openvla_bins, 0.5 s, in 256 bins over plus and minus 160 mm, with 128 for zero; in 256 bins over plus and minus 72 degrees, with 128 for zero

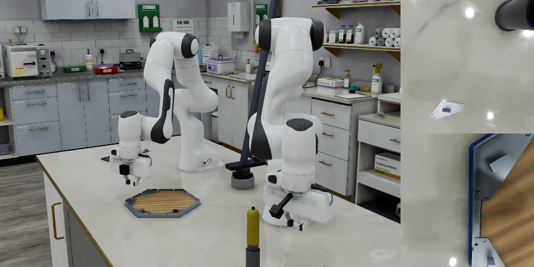R -276 196 1920, 1 97 22, 85 11 -52, 30. L 262 247 1293, 2 97 24, -70 -15 69, 30. Camera 707, -2 -97 -23

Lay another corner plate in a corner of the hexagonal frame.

118 111 199 128 129 128 94 176 162 149 125 42 108 97
